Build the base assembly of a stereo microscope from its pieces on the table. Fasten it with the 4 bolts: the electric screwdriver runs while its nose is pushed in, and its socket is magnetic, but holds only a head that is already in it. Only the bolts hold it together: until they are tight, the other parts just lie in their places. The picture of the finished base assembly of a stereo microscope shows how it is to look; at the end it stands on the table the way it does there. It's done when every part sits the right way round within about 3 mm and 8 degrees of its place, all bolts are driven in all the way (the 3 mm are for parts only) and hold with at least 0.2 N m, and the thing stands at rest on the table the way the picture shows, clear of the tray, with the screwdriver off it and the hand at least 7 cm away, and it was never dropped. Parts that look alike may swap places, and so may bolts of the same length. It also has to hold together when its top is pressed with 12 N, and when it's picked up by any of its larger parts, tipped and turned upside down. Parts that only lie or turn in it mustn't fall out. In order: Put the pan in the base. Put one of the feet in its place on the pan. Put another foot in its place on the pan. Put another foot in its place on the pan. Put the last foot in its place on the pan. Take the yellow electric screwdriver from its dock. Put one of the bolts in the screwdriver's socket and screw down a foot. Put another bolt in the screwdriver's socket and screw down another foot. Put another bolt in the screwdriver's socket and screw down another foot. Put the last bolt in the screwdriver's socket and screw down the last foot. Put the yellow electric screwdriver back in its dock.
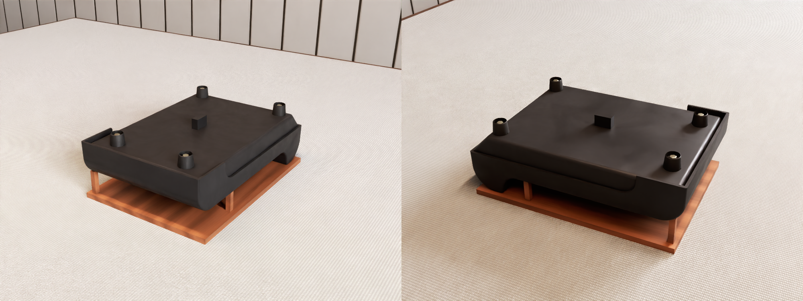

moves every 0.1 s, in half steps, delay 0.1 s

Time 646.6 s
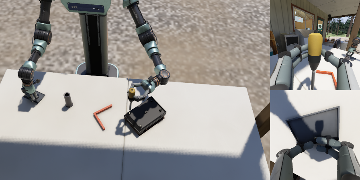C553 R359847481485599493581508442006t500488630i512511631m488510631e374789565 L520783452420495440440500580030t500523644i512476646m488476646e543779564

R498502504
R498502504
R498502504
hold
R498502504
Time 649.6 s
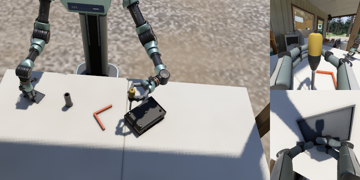C553 R354847485485599493581508441005t500488630i512511630m488510631e371790569 L520783452420495440440500580030t500523644i512476646m488476646e543779564

R500474500
R502470496501492498500
R505470494503476495500
R509476491505460494500
R513486486507450495500
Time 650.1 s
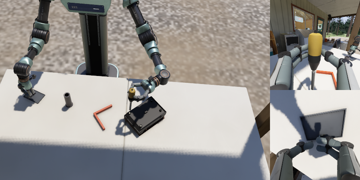C553 R355840483489599493589507456005t500488630i512511630m488510631e370789567 L520783452420495440440500580030t500523644i512476646m488476646e543779564

R515494483508444493500
R515498483509444491500
R512498484508446493500
R512498486507450495500
R508498488504462495500
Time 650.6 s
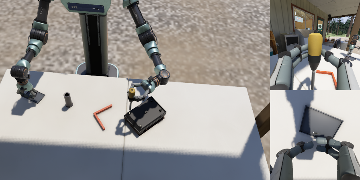C553 R359840479497600497600503501005t500488630i512511630m488510631e370784561 L520783452420495440440500580030t500523644i512476646m488476646e543779564

R505498494504476497500
R503498499501486498500
R502498501
R499498502500500500500
hold
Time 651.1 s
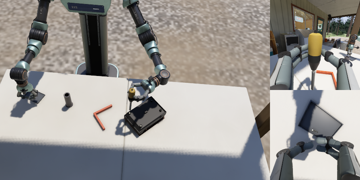C553 R361840477499600499598501518005t500488630i512511630m488510631e371781557 L520783452420495440440500580030t500523644i512476646m488476646e543779564

hold
hold
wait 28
R498498504500506500500
R496498505500514500500
R494498508499528502500
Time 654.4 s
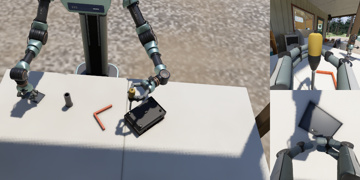C553 R360840477499600499599501513005t500488630i512511630m488510631e371781557 L520783452420495440440500580030t500523644i512476646m488476646e543779564

R490496511498540504500
R489496513497550505500
R488496512499558506500
R489498513500560504500
R490496511498560504500
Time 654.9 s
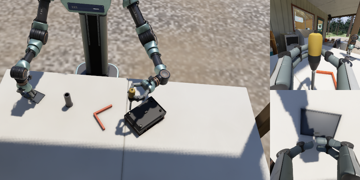C553 R358839479494600500594505466005t500488630i512511630m488510631e370783559 L520783452420495440440500580030t500523644i512476646m488476646e543779564

R490496511497560505500
R488496510499560506500
R490496511500560504500
R490496511497560505500
R488496510497560505500
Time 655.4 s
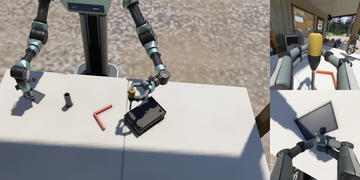C553 R355839481490599503564508424005t500488630i512511630m488510631e370784560 L520783452420495440440500580030t500523644i512476646m488476646e543779564

R488498510500560504500
R488496510500560504500
R488496510497562505500
R488496510497562505500
R488496512499558506500
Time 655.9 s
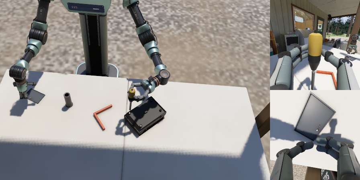C553 R352839484488599507512509401005t500488630i512511630m488510631e369783559 L520783452420495440440500580030t500523644i512476646m488476646e543779564

R489496513499554506500
R492498512498546504500
R494498508499532502500
R495498506499520502500
hold
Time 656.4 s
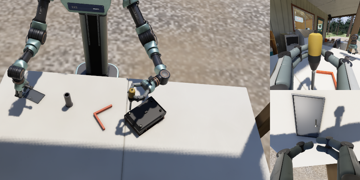C553 R350838486488599511471508405005t500488630i512511630m488510631e368782559 L520783452420495440440500580030t500523644i512476646m488476646e543779564

R498498504500502500500
hold
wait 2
R501500503
R504506500
R510514498
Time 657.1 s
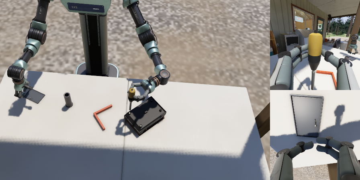C553 R350839486488599512469508405005t500488630i512511630m488510631e368782559 L520783452420495440440500580030t500523644i512476646m488476646e543779564

R513518495
R514520494
R514520494
R513518495
R509516500
